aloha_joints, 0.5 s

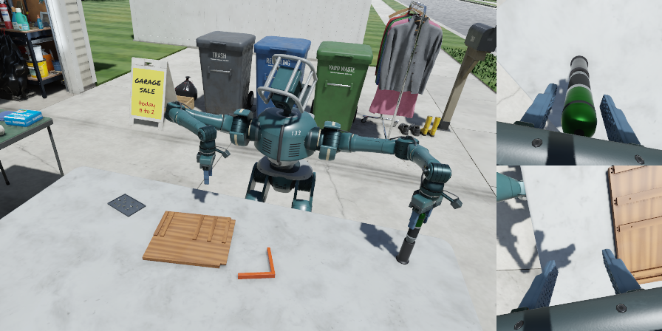R joints 128 67 -115 125 -72 90 -45, 352 -270 155, 1 0 -100, 98 18 1, 60. L joints 130 72 -121 71 -82 101 -139, 431 559 190, 0 0 -100, 71 -71 0, 58. Torso joints 258. Base. Camera 1469 185 930, -84 -21 -51, -27 96 4
[2.274, 1.264, -2.108, 1.239, -1.427, 1.769, -2.423, 0.53, 2.237, 1.164, -1.999, 2.183, -1.260, 1.579, -0.783, 0.55, 0.258, 0.000, 0.000, 0.000]

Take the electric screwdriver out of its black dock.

[2.246, 1.284, -2.110, 1.263, -1.433, 1.732, -2.415, 0.53, 2.237, 1.164, -1.999, 2.183, -1.261, 1.579, -0.783, 0.55, 0.258, 0.000, 0.000, 0.000]
